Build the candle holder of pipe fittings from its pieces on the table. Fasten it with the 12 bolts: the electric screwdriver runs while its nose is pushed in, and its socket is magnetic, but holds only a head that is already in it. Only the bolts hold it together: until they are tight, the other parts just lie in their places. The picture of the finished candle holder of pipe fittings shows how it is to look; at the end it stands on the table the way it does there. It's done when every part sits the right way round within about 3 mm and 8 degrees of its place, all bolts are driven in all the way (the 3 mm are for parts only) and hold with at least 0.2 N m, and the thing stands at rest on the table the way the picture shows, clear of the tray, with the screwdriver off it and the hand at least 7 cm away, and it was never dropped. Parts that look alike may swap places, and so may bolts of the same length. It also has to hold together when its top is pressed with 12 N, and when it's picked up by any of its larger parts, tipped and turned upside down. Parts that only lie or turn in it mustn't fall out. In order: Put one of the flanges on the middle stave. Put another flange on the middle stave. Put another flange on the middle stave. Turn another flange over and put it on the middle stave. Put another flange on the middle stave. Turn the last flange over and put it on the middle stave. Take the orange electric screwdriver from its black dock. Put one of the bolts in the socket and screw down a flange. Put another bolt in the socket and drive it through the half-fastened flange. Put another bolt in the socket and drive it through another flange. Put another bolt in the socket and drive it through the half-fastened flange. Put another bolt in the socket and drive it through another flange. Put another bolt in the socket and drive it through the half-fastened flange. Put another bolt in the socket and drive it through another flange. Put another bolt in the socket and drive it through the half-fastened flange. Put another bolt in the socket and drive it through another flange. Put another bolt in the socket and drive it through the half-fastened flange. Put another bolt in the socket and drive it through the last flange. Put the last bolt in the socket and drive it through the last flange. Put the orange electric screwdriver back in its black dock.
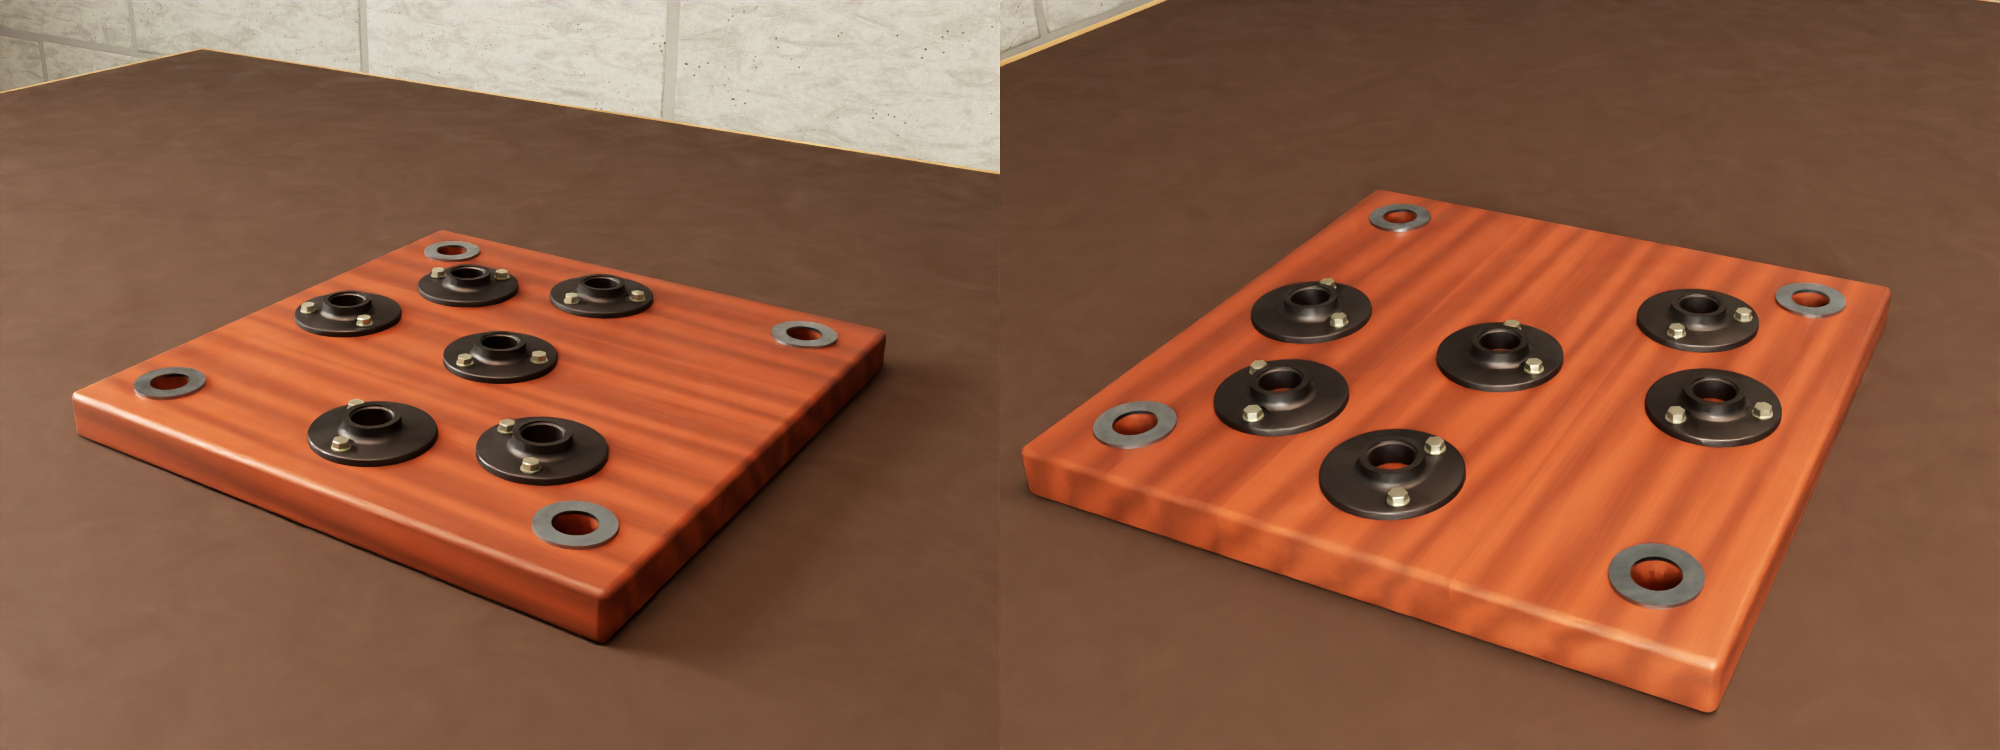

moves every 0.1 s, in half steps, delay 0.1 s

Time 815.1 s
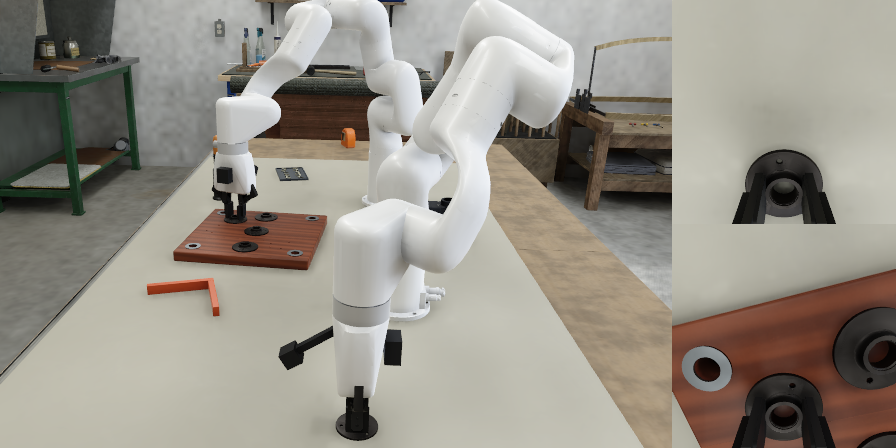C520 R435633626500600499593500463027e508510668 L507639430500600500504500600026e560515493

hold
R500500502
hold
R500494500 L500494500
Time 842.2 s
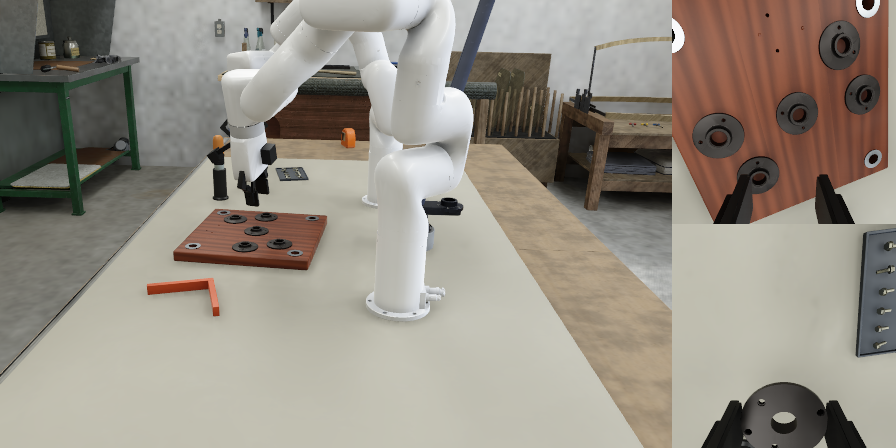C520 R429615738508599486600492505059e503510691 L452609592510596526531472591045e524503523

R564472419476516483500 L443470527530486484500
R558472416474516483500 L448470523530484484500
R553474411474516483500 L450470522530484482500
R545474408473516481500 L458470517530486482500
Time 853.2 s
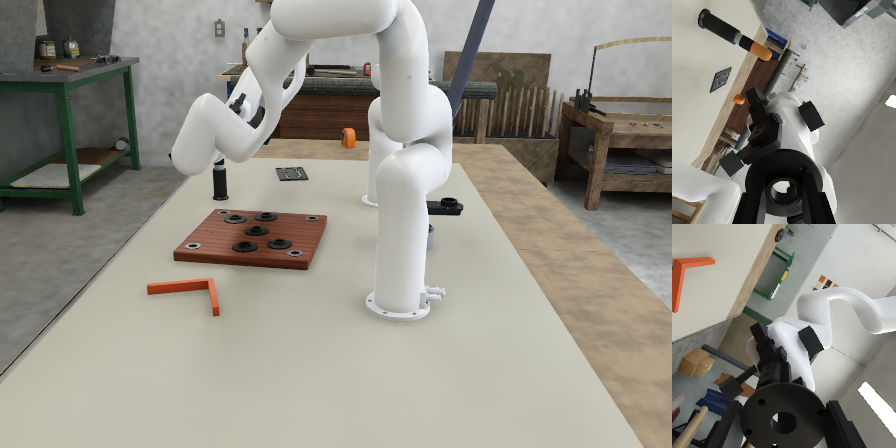C520 R433573608497500400551414498059e516505681 L433573602504500600451413502027e512505527

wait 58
R500500500500500500517
hold
hold
hold
hold
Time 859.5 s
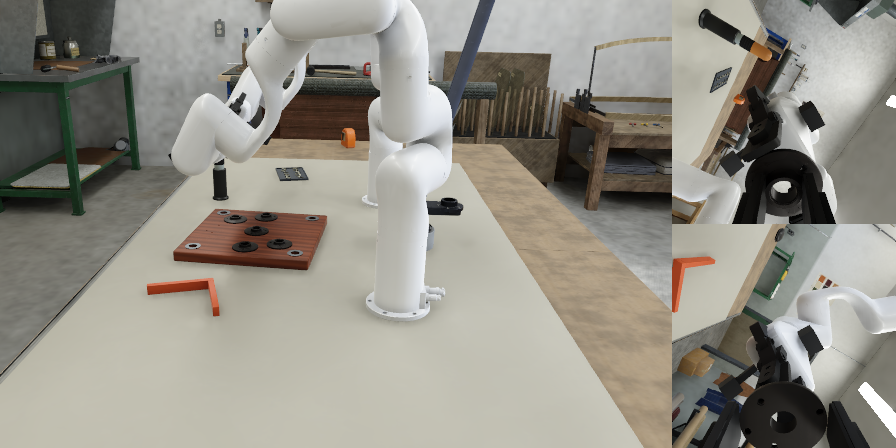C520 R433573608497500400551414498067e516505681 L433574602504501600451413502026e512505527

R500500500
R500500504 L500498498
R500500514 L498498486
R500502530 L497502474498498498500
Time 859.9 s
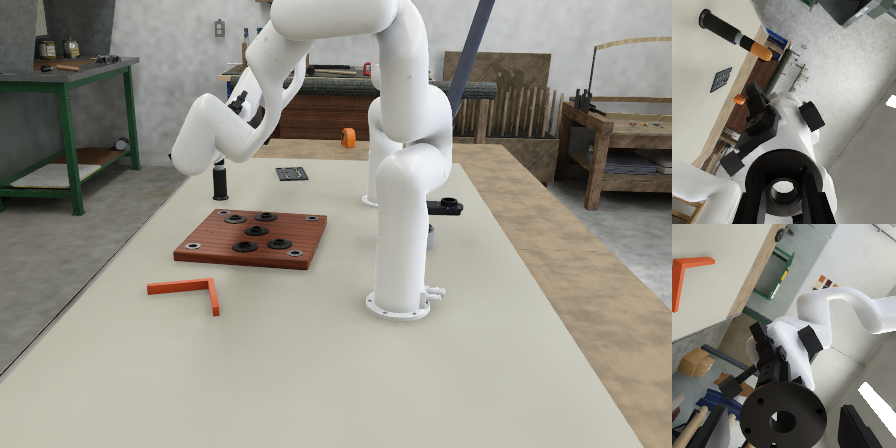C520 R433573608497500400551414498076e516505682 L433573602504501600451413502026e512505527

R504504552499502494500 L494514470487494496500
R509508569498504486484 L495524478477492491500
R513514573495506476500 L495530491470490490500
R518520566492508469500 L495534505467488490500
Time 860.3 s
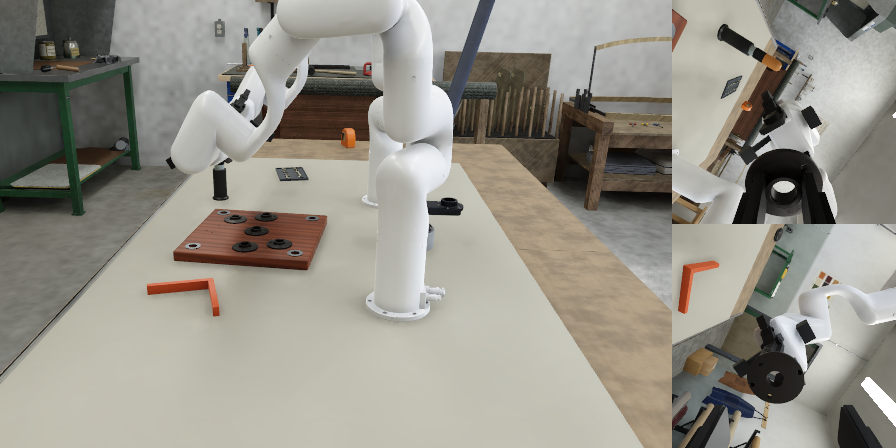C520 R434574619495500400546411498076e518505684 L432576596500510600448415508026e515504524

R520522560494510467500 L496536513464488488500
R521520556494510467500 L493534511466488488500
R523520554492510465500 L494534515466488488500
R521520556492510465500 L494536515465486490500
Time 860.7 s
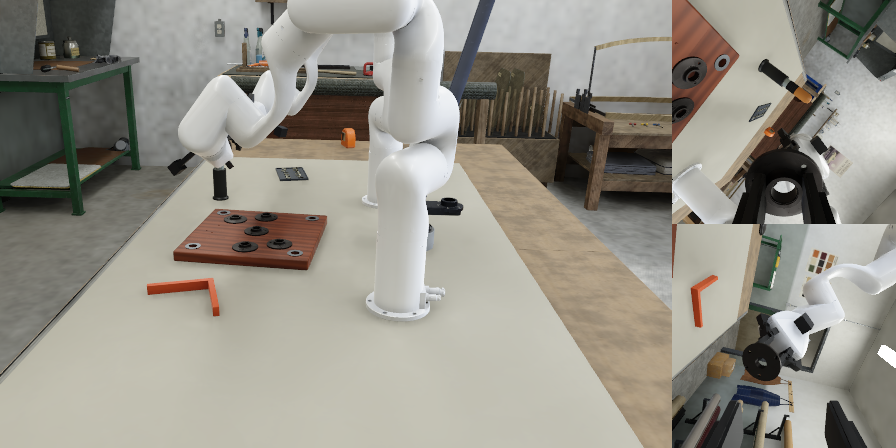C520 R439579632487497401523403500060e521504687 L431584598494534594439424524026e520503523

R523524554494510465500 L496534515465486490500
R523526554494510465500 L495532511466486488500
R523522554492510465500 L493532511466488488500
R523520554492510465500 L494536513466488488500
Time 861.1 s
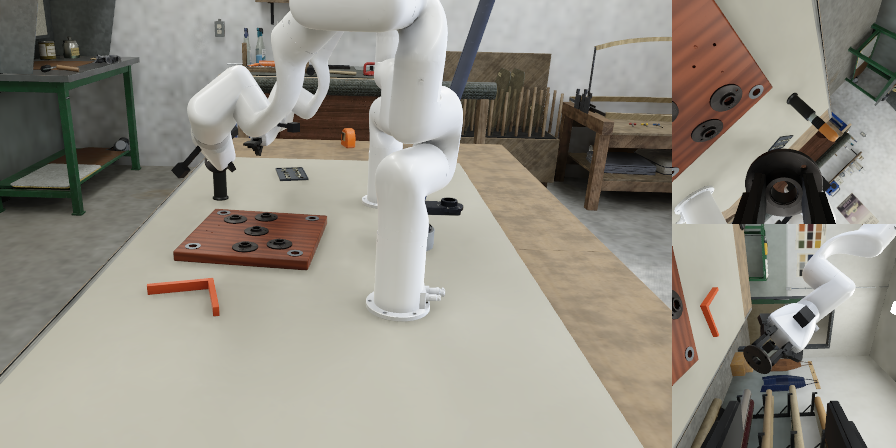C520 R444584644477496403496400505060e523504690 L430592601489557581430438535026e521503524

R521520552494508467500 L494534513467488490500
R521524554494510467500 L493532511467488490500
R523524554494510465500 L495532511467488490500
R523524554494510465500 L497536510466488488500
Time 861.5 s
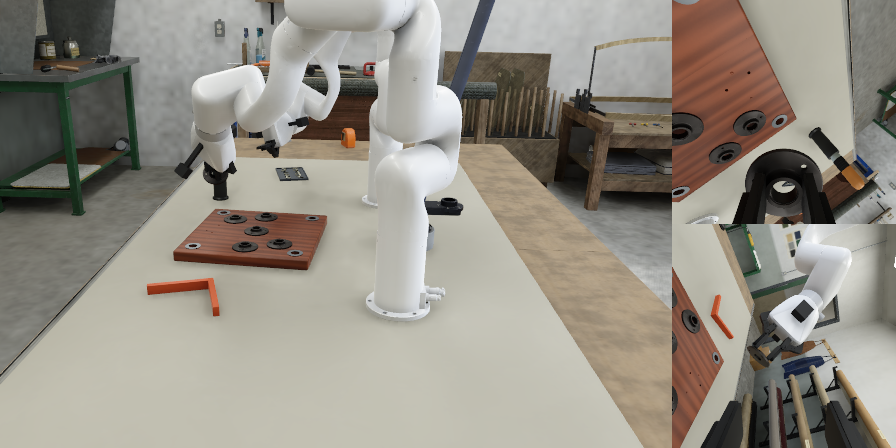C520 R449588656468498405470405512060e526504692 L428599603488577563422454542026e519504528

R519522556494510465500 L495536511466486488500
R515522553492508467500 L493532511467486490500e480510537
R509522555492510465500 L493532509466488488500
R506524552494510465500 L495534509466488488500
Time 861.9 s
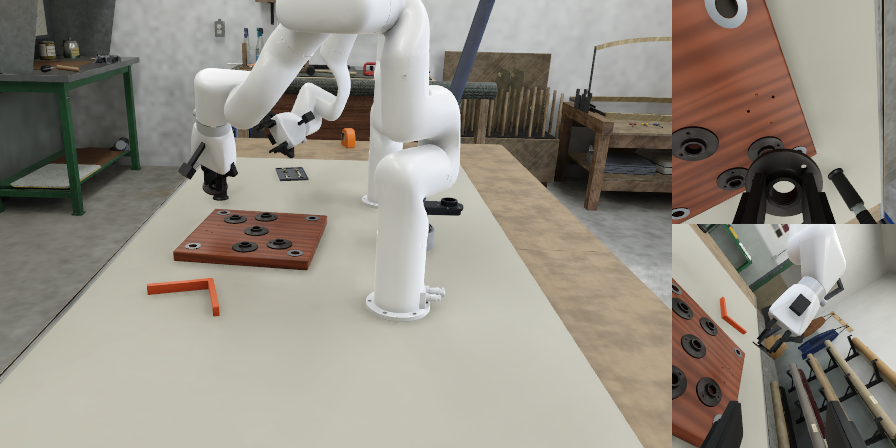C520 R453594668461502408447418521060e526504694 L427607605490591540414472543026e514506535

R505524554494510467500 L493538507466486488500
R505524554494508467500 L497542510468488490500
R501524554494510465500 L497548508471490492500
R495522553494510465500 L499554504475492491500
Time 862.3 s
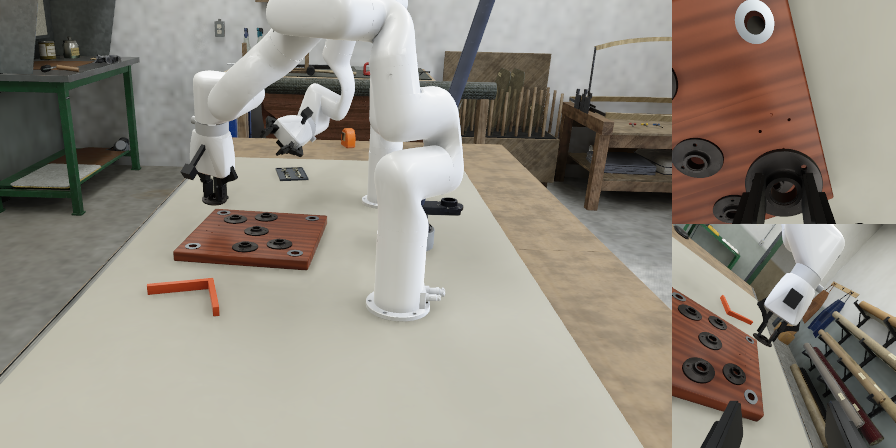C520 R455599680455508411430436530060e523504696 L426615608496599515409490540026e508510546

R488520552494510465500e468508502 L500554504483494494500
R482518549494510467500 L500550504492496497500
R470522548494510467500 L498542502
R458524548492510467500 L500530500
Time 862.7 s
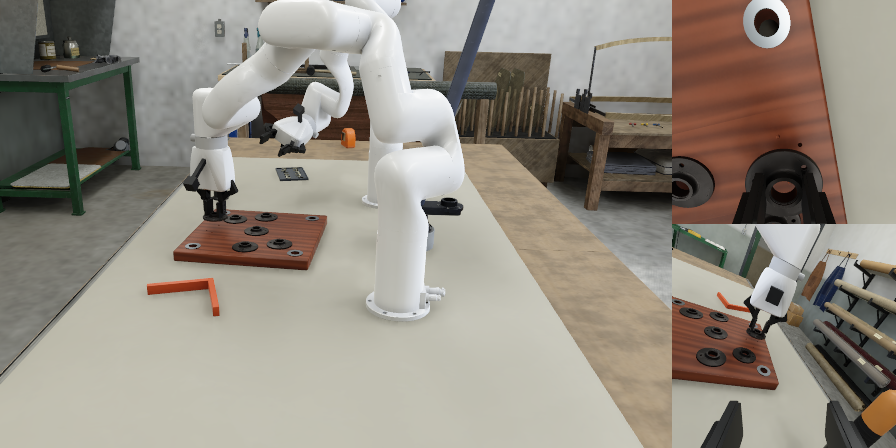C520 R453603692451516414418459539060e518506696 L425627609500600501407500536026e503517555

R437522542492510467500 L498514500
R422520540494510468500
R414522535494508468500
R421520526495508472500
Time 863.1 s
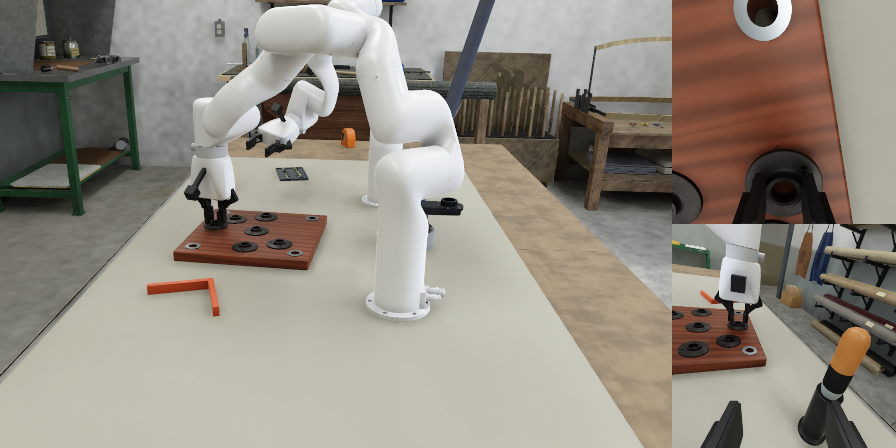C520 R439608702450524417414483547060e504510697 L425631609500600501407500536026e502518557

R430516507498508482500
R442514487499506488500
R455514465
R464510456
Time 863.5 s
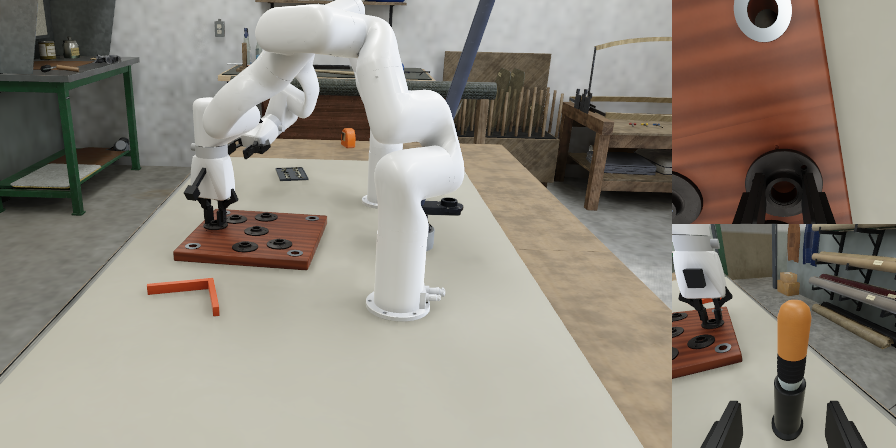C520 R424612704451529418414499551060e495515696 L425631609500600501407500536026e502518557

R469510449500502500500
R474508451
R479504462
R485502476
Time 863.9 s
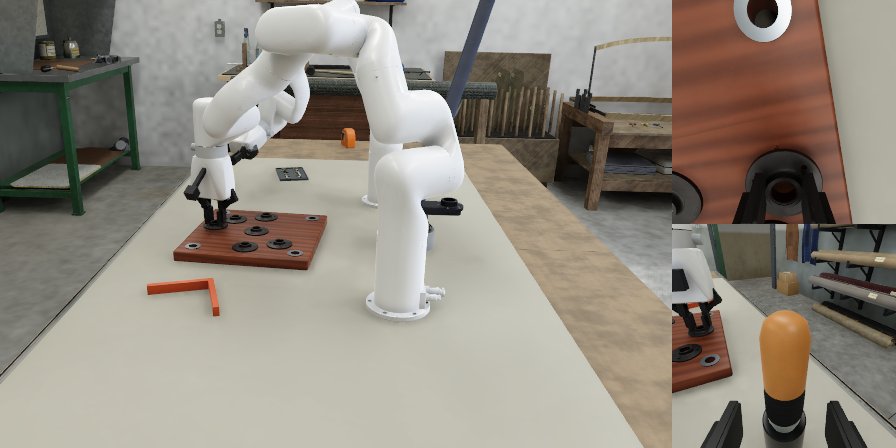C520 R416614694450529418415499552060e494516692 L425631609500600501407500536026e502518557

R493500489
hold
hold
R500500500
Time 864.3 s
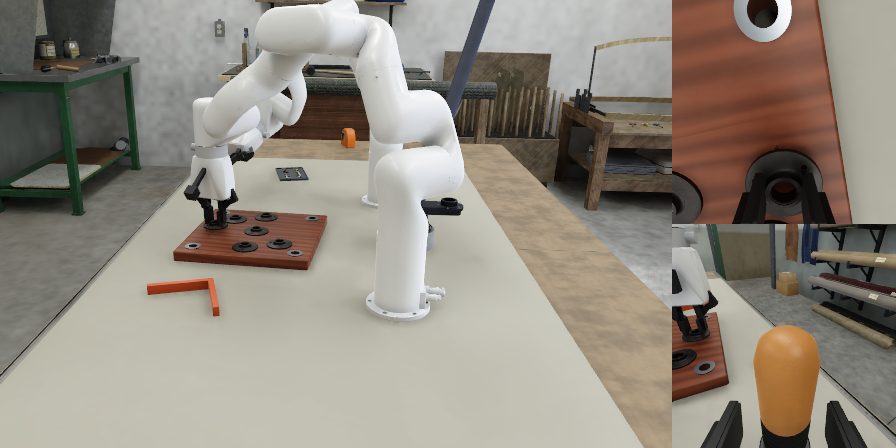C520 R414615690450529419415499552060e494516691 L425631609500600501407500536026e502518557

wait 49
L500502498
L500506498498498500500
L500510498
L498510500498498500500
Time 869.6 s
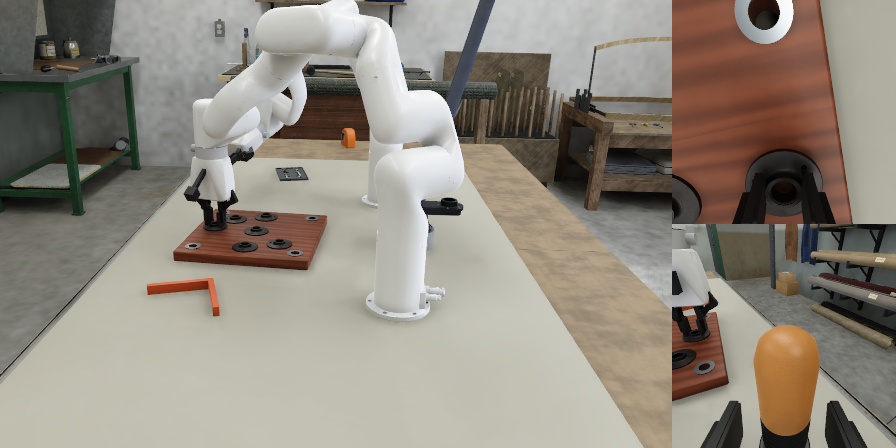C520 R414615690450529419415499552060e494516691 L425632608500600501406500535026e502518557

L498506500
L500506500
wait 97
R498500498
R495500495502500500460
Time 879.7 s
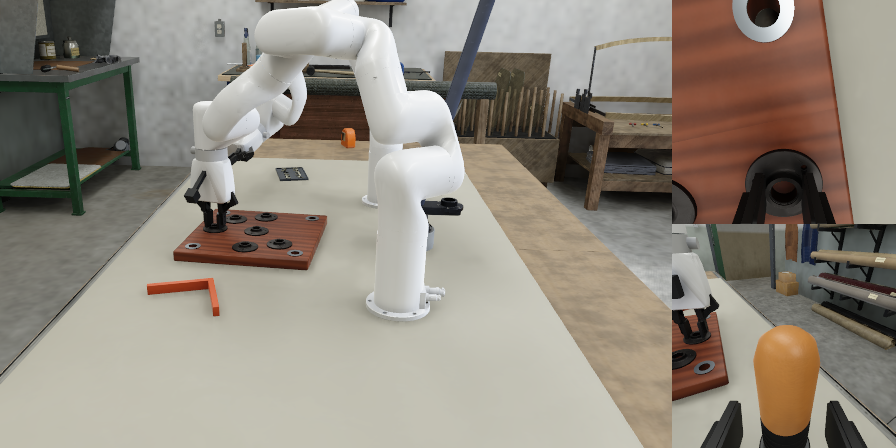C520 R414615690450529419415499552060e494516691 L425633609500600500406500535026e501519558

R495500493
R498498496
hold
hold
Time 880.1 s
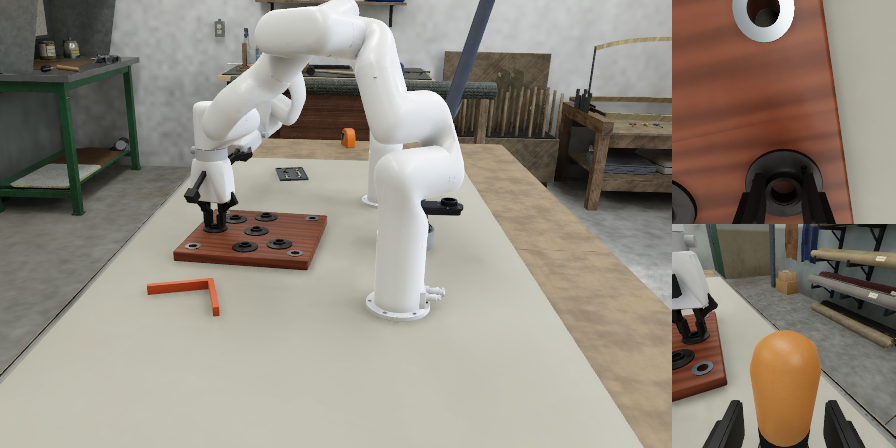C520 R413615689450530419415499552054e494515691 L425633609500600500406500535026e501519558

hold
hold
hold
hold
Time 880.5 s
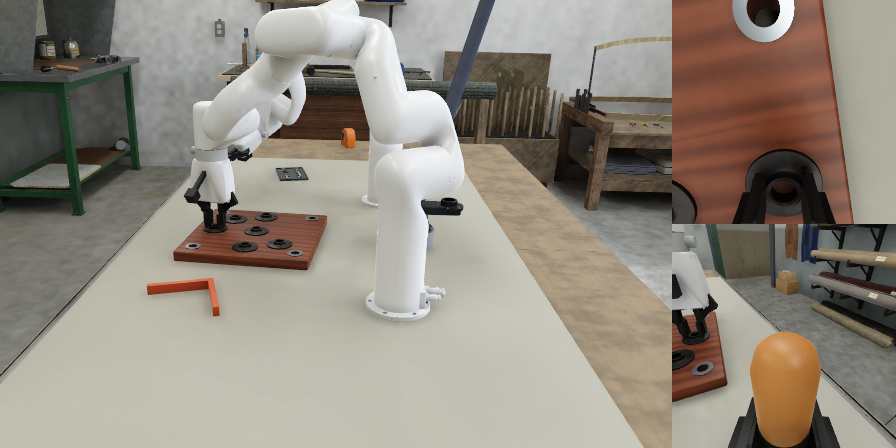C520 R414615689450530419415499552031e494515691 L425633609500600500406500535026e501519558

hold
hold
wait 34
L500506500500500500515
hold
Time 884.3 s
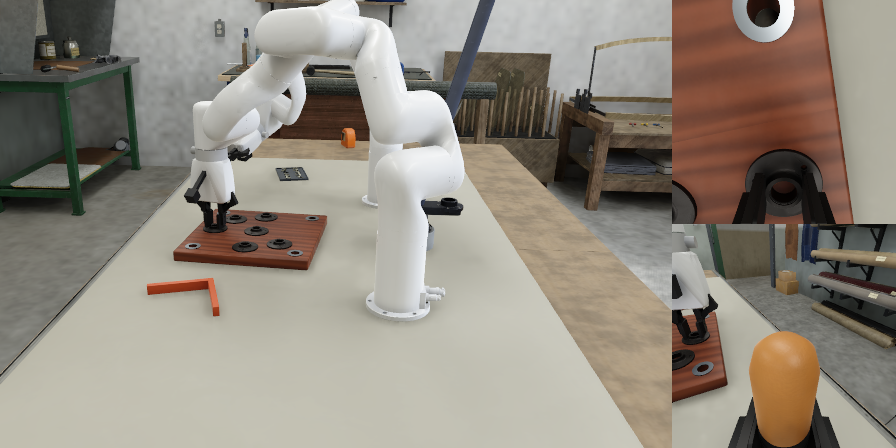C520 R414615689450530419415499552031e494515691 L425633609500600500406500535026e501519558

hold
L500502500
hold
hold
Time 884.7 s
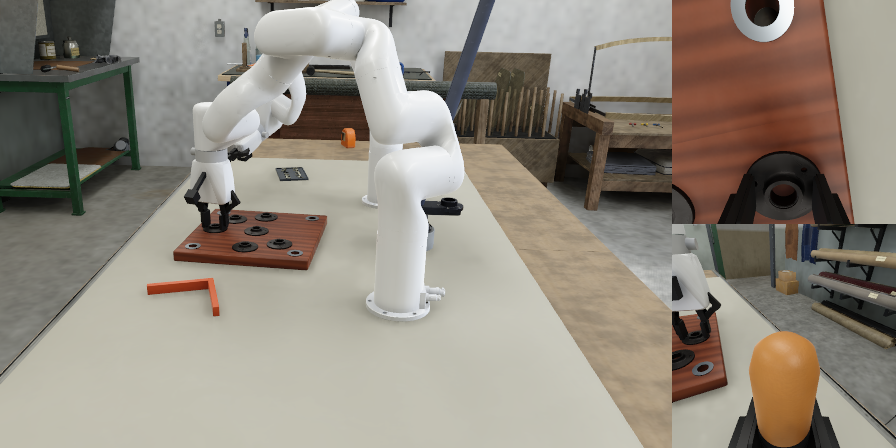C520 R414615689450530419415499552031e494515691 L425634608500600500406500535041e501520558

R498498500 L500498500
R498490500 L500488498
R498474498 L500472498
R498450498 L499446504
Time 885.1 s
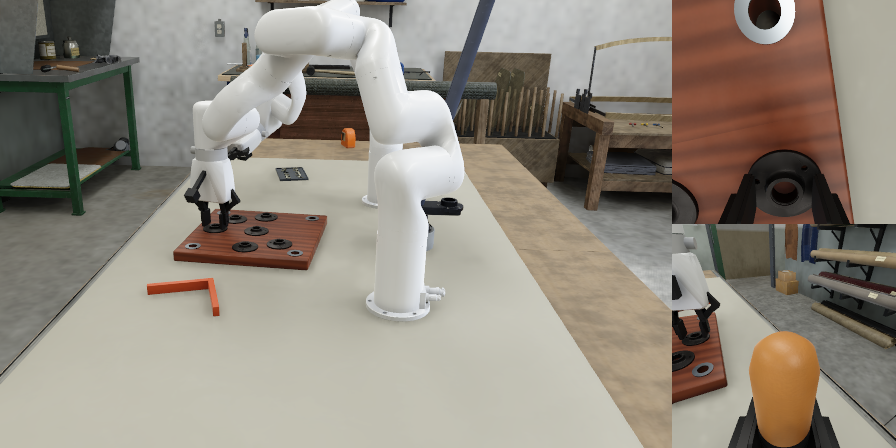C520 R413613689450530419415499553031e495515691 L425632608500600500406500535042e501519558

R500430498 L501424510
R500412500 L506408513
R501406496 L508400515500502500518
R506404483500496500500 L511394523
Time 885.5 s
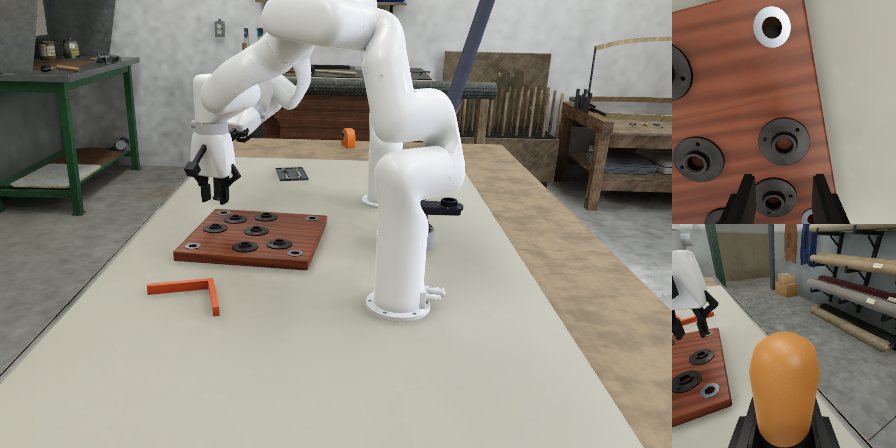C520 R413597689449530419415499553031e506509691 L426615610500600500406500535042e505515553

R512420468500492498500 L515400524
R519446441500486500500 L518402528500502498500
R526480416500480500500 L516402530
R526504404498478500500 L516402532500502500500
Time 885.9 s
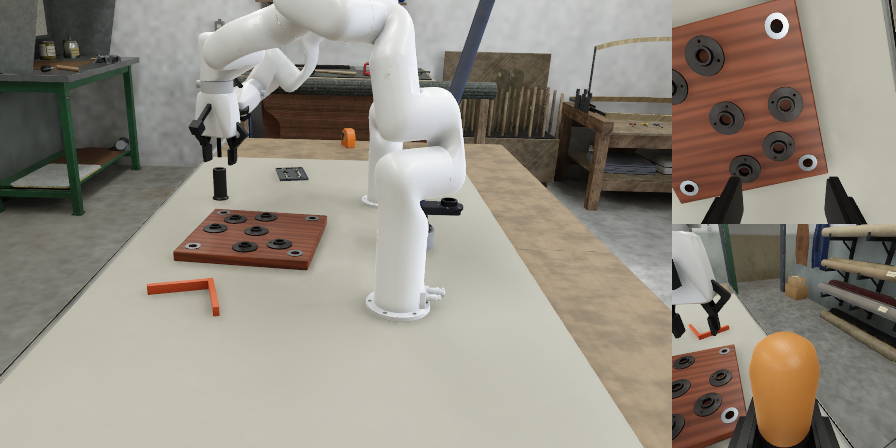C520 R416583679456531415411499545031e522504692 L429592616500600501407499536060e510511548

R523512408498478500500 L518402534
R527518406500478500500 L514408529500502498500
R531520405500478500500 L511418525500502498500
R529520410500480500500 L508444515
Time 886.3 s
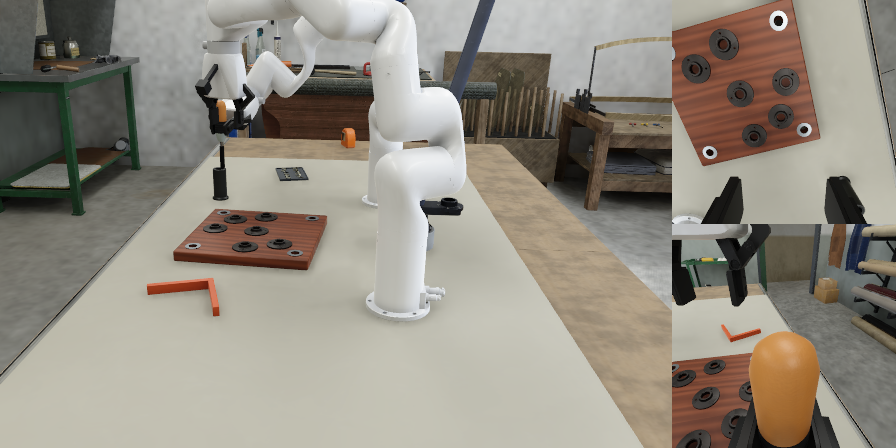C520 R422586658471530409405499530031e522504690 L433571622499600502407499537060e511511548

R531522409500480500500 L505464509
R533522409500480500500 L500486504
R529518412500480498500
R524514420500482500500
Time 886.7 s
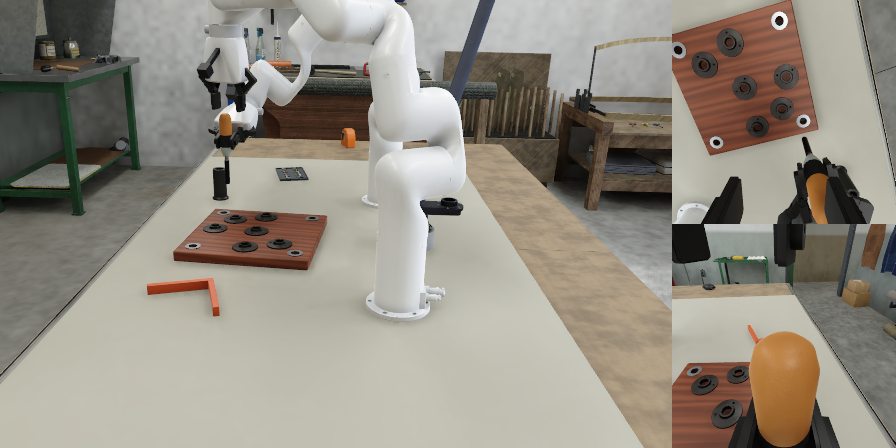C520 R429590638486530406401500515031e520504687 L434564624500600501407499538060e510511550

R520512433500484500500
R515508456500490500500
R511504472500492500500
R503502490
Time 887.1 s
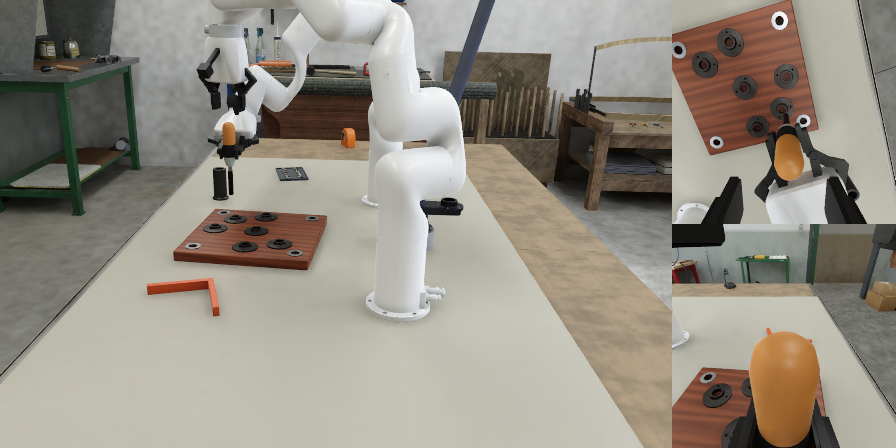C520 R433593625496530405400500504031e517505683 L434565624500600501407500538060e509512550

hold
hold
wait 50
L500504500
L500514502
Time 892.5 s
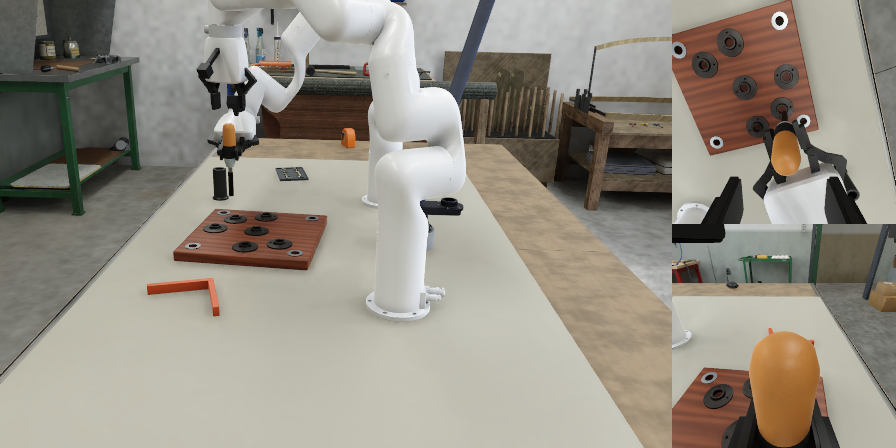C520 R433593624497530405400500503031e516505683 L434565624500600501407500537060e509512550

L498526502
L497538504502502500500
L498548502e506500503
L500552500
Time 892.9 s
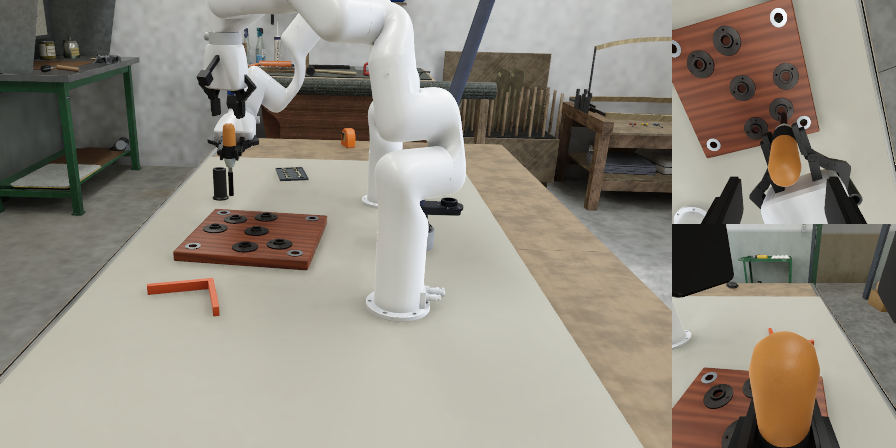C520 R433593624497530405400500503031e516505683 L433570625500600502408500538060e509512550

L502546502
L500538498
L500530500
L500522500
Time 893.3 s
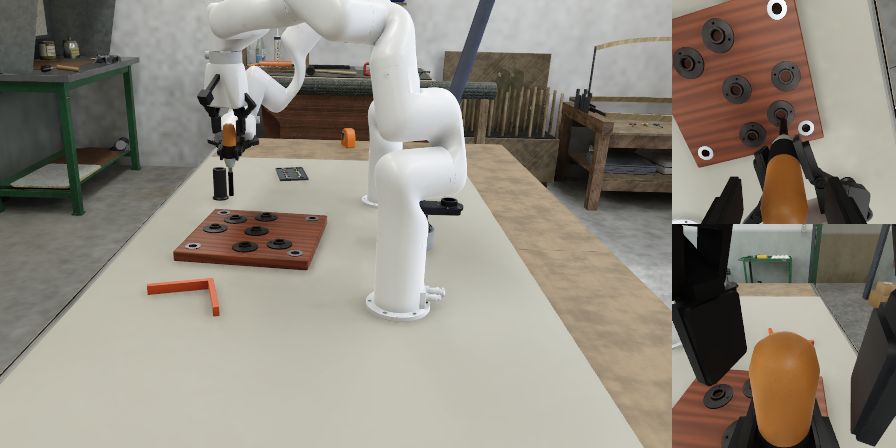C520 R433593624497530405400500503031e516505683 L433580625500600502408500538060e510512550

L500514500
hold
hold
L500500500500500500460
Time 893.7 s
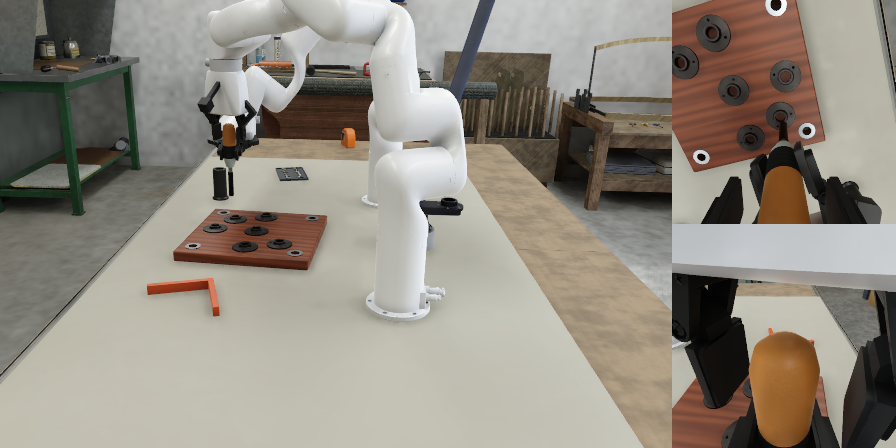C520 R433593624497530405400500503031e516505683 L433583625500600502408499538060e510512551

hold
hold
hold
hold
hold
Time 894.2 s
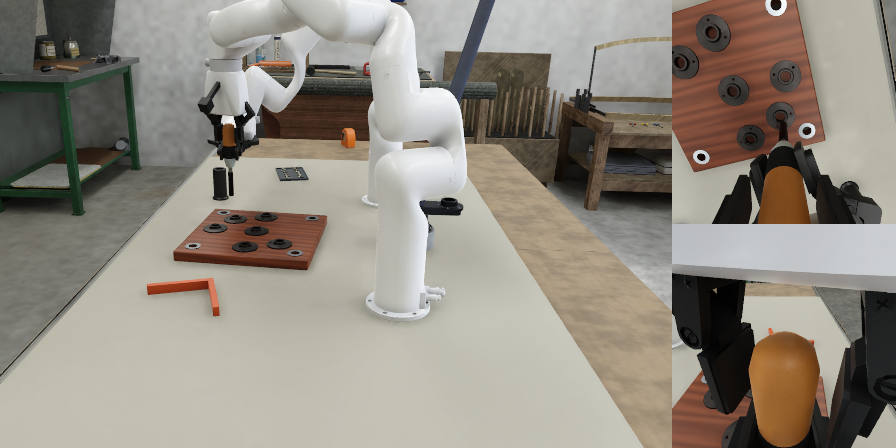C520 R433593624497530405400500503031e516505683 L433583625500600502408499538043e510512551

hold
hold
hold
hold
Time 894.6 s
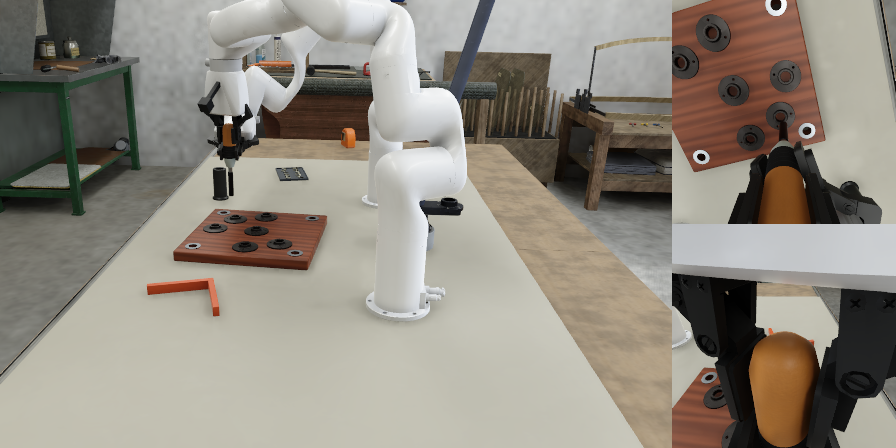C520 R433593624497530405400500503031e516505683 L433583625500600502408499538031e510512551

hold
R500500500
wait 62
R500500500500500500529
hold
hold
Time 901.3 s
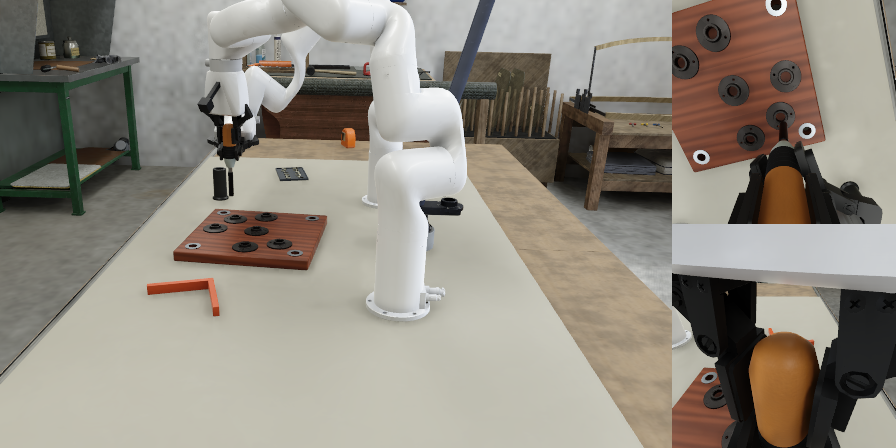C520 R433593624497530405400500503035e516505683 L433584625500600502408500538031e510512551

hold
hold
hold
hold
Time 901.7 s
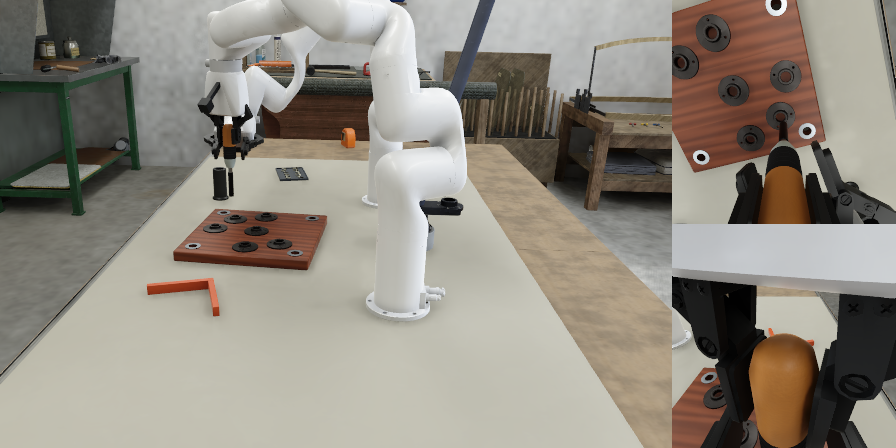C520 R433593624497530405400500503060e516505683 L433584625500600502408500538031e510512551

R501498506
R502496516
R501494540
R502492562
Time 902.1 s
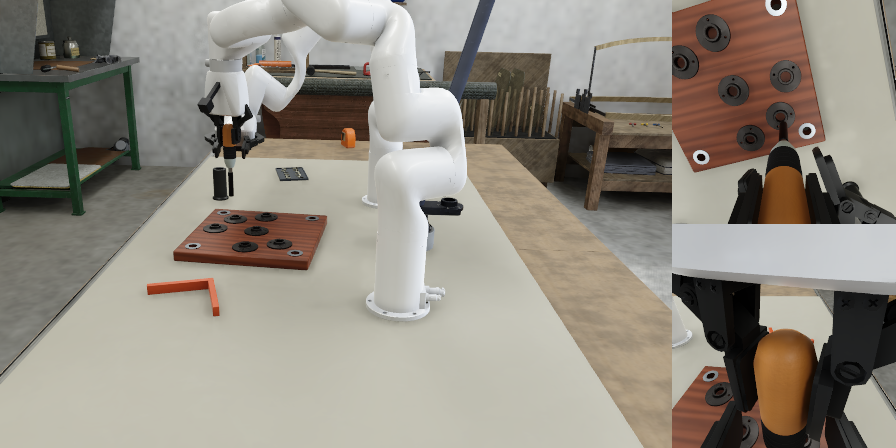C520 R433593626497530405400500503060e516505683 L433584625500600502408499538031e510512551

R500494585504504498500
R505500592507506493460
R507508592513510488460
R514518583520514481460
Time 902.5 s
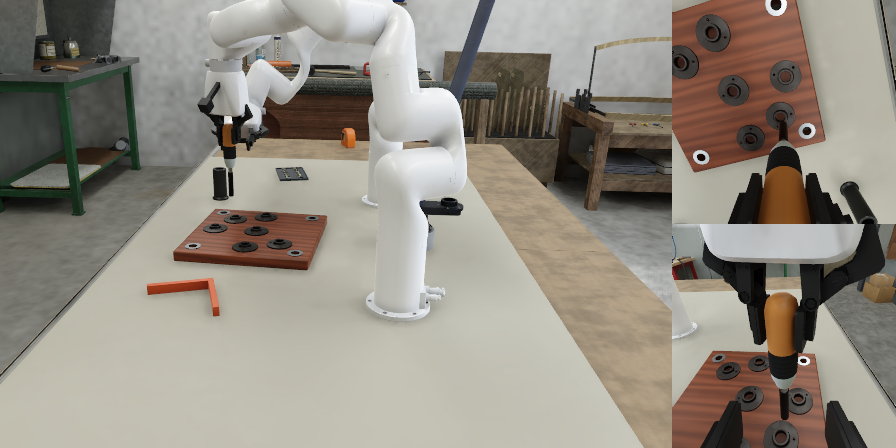C520 R434592645494534406400503508059e519505687 L433584625500600502408499538031e510512551

R518522578524518479460
R518524576524520481465
R518524578524520481500
R517522572524518479500
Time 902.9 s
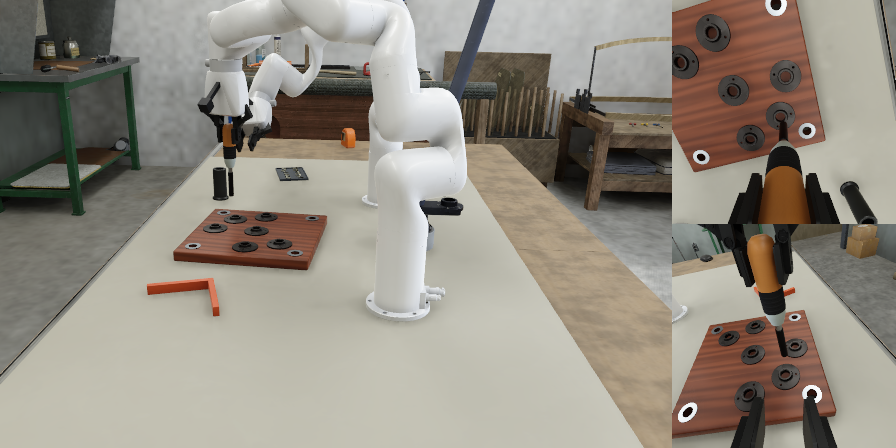C520 R438597663487551415404515523024e528503691 L433584625500600502408499538031e510512551

R513522571524518479500e530500514
R511522575524520479500
R513522573524518481500
R515524575526518481500
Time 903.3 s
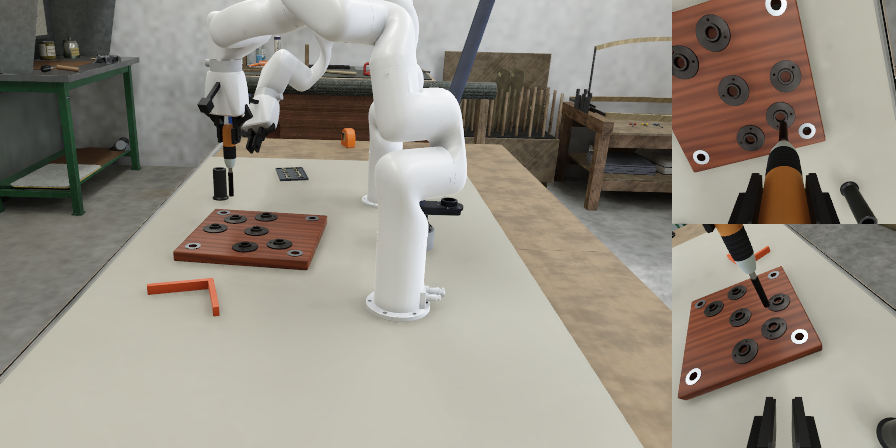C520 R441602679485566427412525540012e534503693 L433584625500600502408499538031e510512551

R515524575526520479500
R517522572524518479500
R516522577524518481500
R516522577524518481500
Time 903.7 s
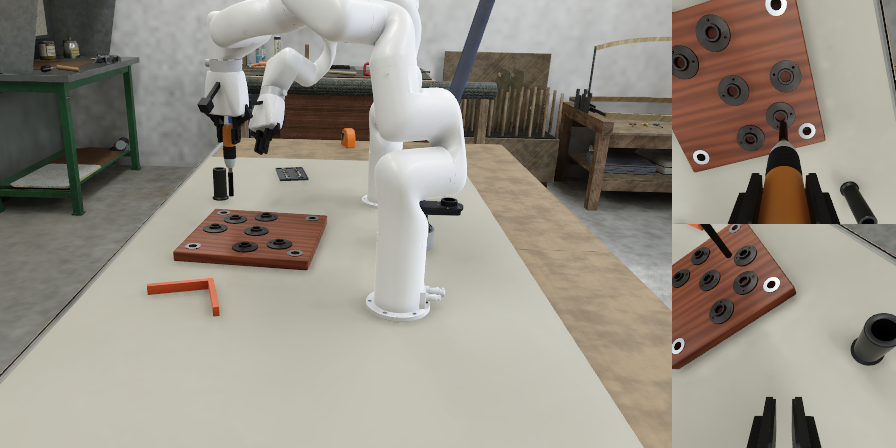C520 R445607696486580442423529558012e537503694 L433584625500600502408499538031e510512551

R515524575524520479500
R516526577526520479500
R518526576526518479500
R518522576524518479500
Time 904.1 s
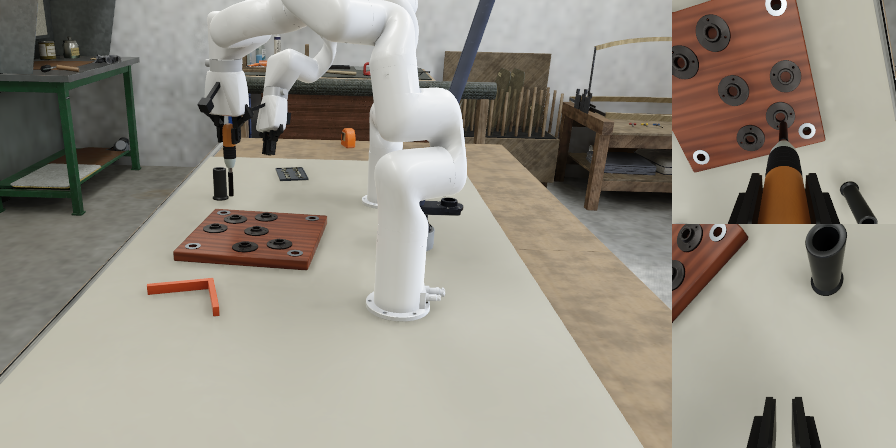C520 R449612713492591459438528573012e535503693 L433584625500600502408499538031e510512551

R518522578524520479500
R520520576524520479500
R519520574524518479500
R518524576526518479500
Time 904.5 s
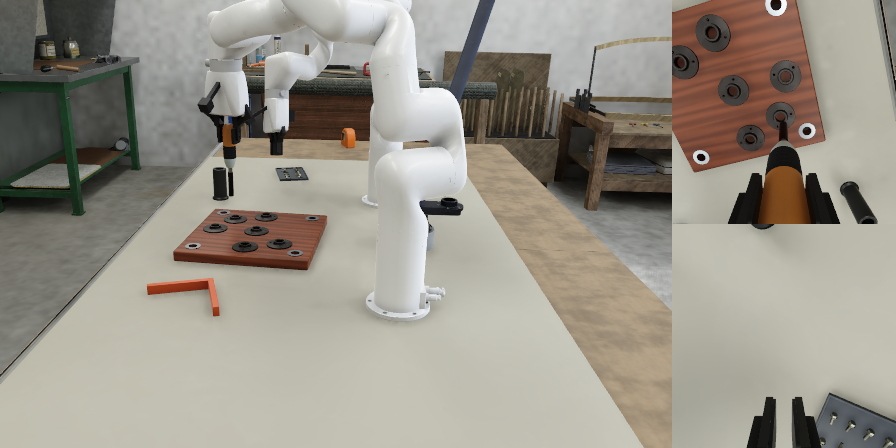C520 R453617730502597475454523586012e529503693 L433584625500600502408499538031e510512551

R516524577526520481500
R515522575524520481500
R518520576524520479500
R517520574524518479500
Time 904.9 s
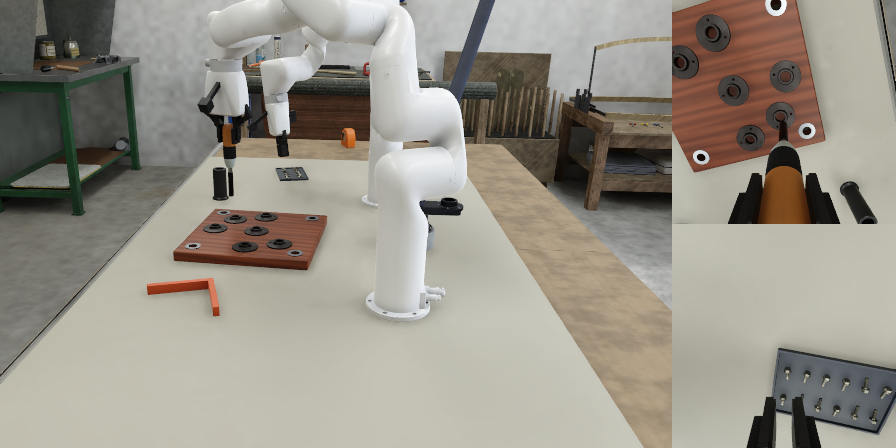C520 R457622747515599492470513595012e520505694 L433584625500600502408499538031e510512551

R516524566522516481500
R513528553518514486500
R508536535511508491500
R506542519505504495500
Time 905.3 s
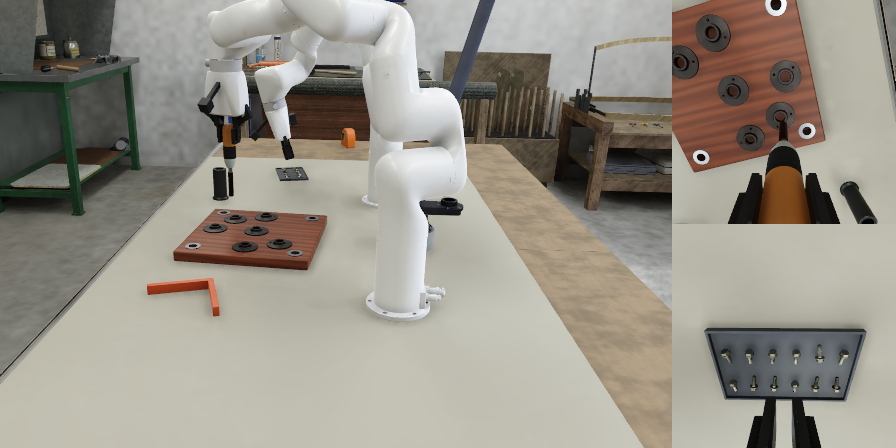C520 R461627760527596503483502598012e508509696 L433584625500600502408499538031e510512551

R503544506504502498500
R500532502
R500522500
hold
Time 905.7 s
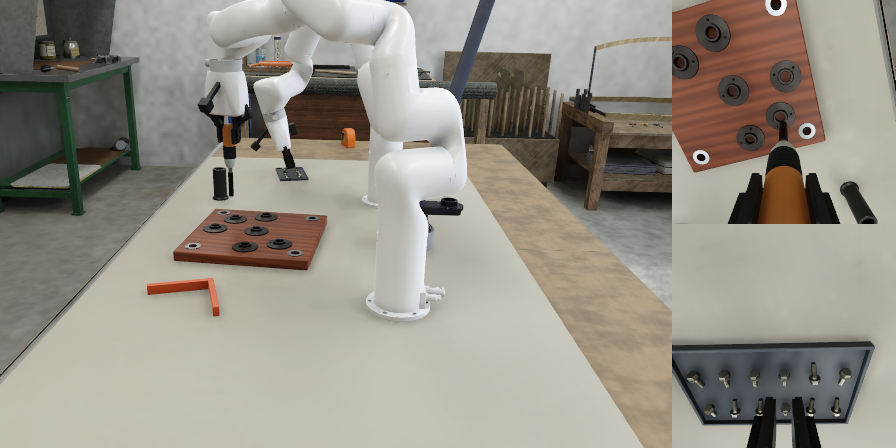C520 R461636762529596504484500599012e501512697 L433584625500600502408499538031e510512551

R500502500
hold
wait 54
R498506500500496500500
R496512500500492500500
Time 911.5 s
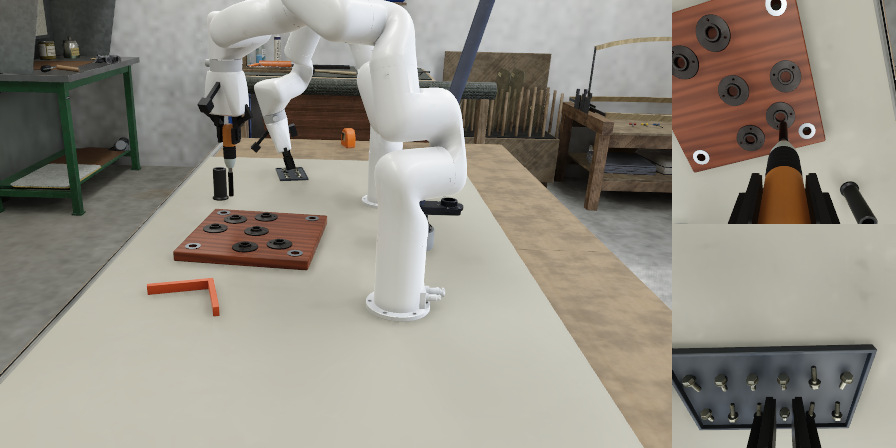C520 R461636762528596504484500599012e500512697 L433584625500600502408499538031e510512551

R498514498
R500510500502498500500
hold
hold
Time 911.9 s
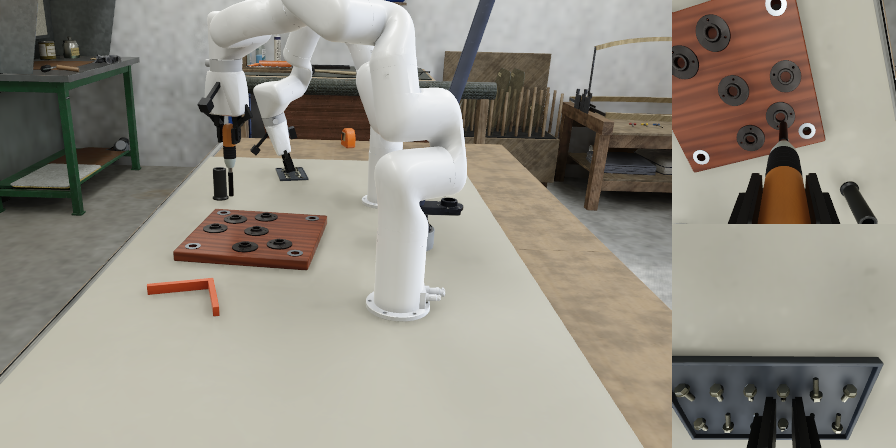C520 R461639762528596506480500598012e499513697 L433584625500600502408499538031e510512551

hold
R500500500500500500496
hold
hold
R500500500500500500505
